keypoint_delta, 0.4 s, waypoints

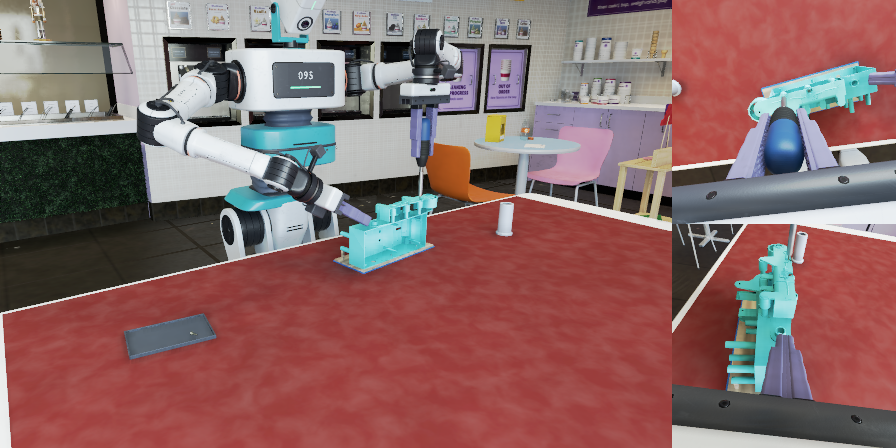R 66 335 1111, 70 53 48, 57 0 -82, 0. L 217 191 1226, -1 100 1, -82 0 -57, 34. Base. Camera 462, 0 30 95, 100 1 0

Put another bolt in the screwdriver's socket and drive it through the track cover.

R500500500 L500502500509500506492500494 B500500500
